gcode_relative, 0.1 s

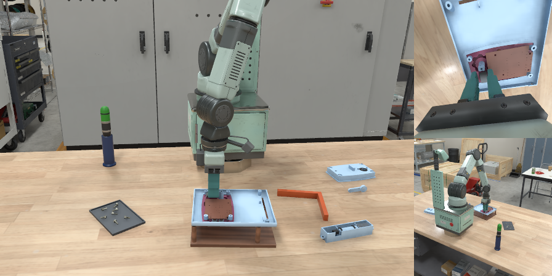R 367 -92 87, 0 0 -100, 99 -11 0, 22. Camera 1257 -218 573, -93 11 -35, 11 99 1

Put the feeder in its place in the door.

G91 G1 X-0.6 Y0.1 Z3.5
